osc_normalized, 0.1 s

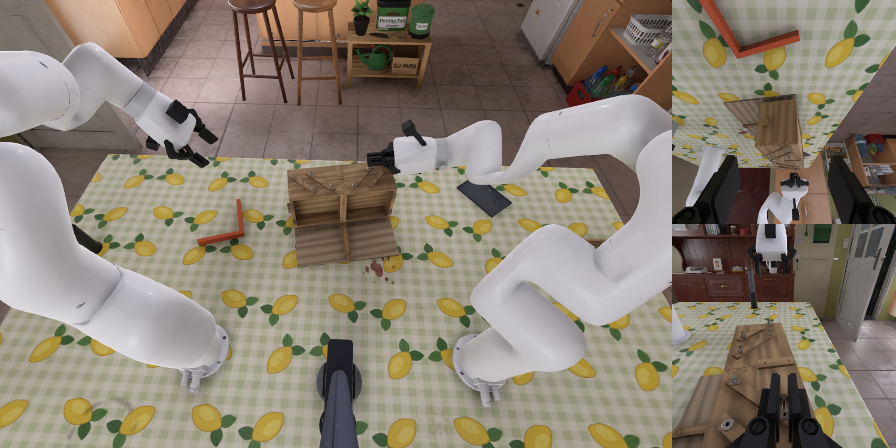R 520 -80 198, 0 99 -17, 100 0 0, 6. L 479 353 256, 0 -57 -82, 100 0 0, 75. Camera -89 3 796, 55 2 -83, 4 -100 0

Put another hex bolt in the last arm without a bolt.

[0.000, -0.003, -0.009, 0.000, 0.000, 0.000, 0.99, 0.000, 0.000, 0.000, 0.000, 0.000, 0.000, -0.69]
